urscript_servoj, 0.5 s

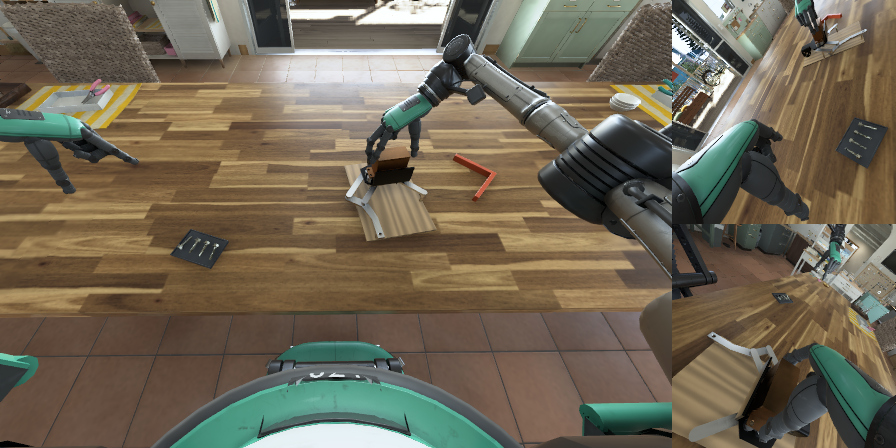R joints 83 24 -69 42 110 -91 -83, 591 -153 126, -11 2 -99, -18 98 3, 96, tips 15 -10 124, 23 103 125, 7 104 125, -10 40 66, -21 39 60. L joints 49 91 -41 92 118 -64 -50, 468 453 193, 0 1 -100, -71 71 1, 69, tips 15 12 123, 16 -101 125, 6 -43 78, -10 -41 66, -21 -39 59. Torso joints 230. Base. Head -1 49. Camera 137 -1 507, 54 -1 -84, -1 -100 0
servoj([1.4546, 0.4243, -1.2004, 0.7321, 1.9113, -1.5902, -1.4420]) # right
rq_move(0) # right
set_thumb([0.015, -0.010, 0.124]) # right
set_index([0.023, 0.103, 0.125]) # right
set_middle([0.007, 0.104, 0.125]) # right
set_ring([-0.010, 0.040, 0.066]) # right
set_little([-0.021, 0.039, 0.060]) # right
servoj([0.8555, 1.5890, -0.7220, 1.6014, 2.0678, -1.1149, -0.8810]) # left
rq_move(71) # left
set_thumb([0.015, 0.012, 0.123]) # left
set_index([0.016, -0.101, 0.125]) # left
set_middle([0.006, -0.043, 0.078]) # left
set_ring([-0.010, -0.041, 0.066]) # left
set_little([-0.021, -0.039, 0.059]) # left
set_torso([0.230])
set_base([0.000, 0.000, 0.0000])
set_head([-0.0129, 0.8536])

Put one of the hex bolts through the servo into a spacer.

servoj([1.4714, 0.4245, -1.1936, 0.7347, 1.9109, -1.6061, -1.4280]) # right
set_thumb([0.015, -0.011, 0.123]) # right
set_index([0.023, 0.105, 0.125]) # right
set_middle([0.006, 0.105, 0.125]) # right
set_ring([-0.010, 0.040, 0.065]) # right
servoj([0.8553, 1.5897, -0.7223, 1.6016, 2.0686, -1.1145, -0.8818]) # left
rq_move(70) # left
set_index([0.016, -0.105, 0.124]) # left
set_middle([0.006, -0.044, 0.075]) # left
set_base([0.000, 0.000, 0.0001])
